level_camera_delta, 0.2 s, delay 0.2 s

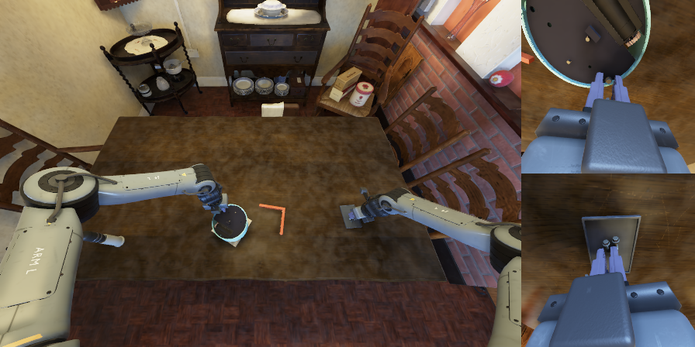R 460 858 224, -3 100 9, -97 -1 -24, 10. L -181 777 232, 0 100 0, -100 0 -9, 18. Base. Head 0 62. Camera 880, 0 88 47, 100 0 0

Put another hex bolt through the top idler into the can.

R500505500501500499490 L499500500 B500500500
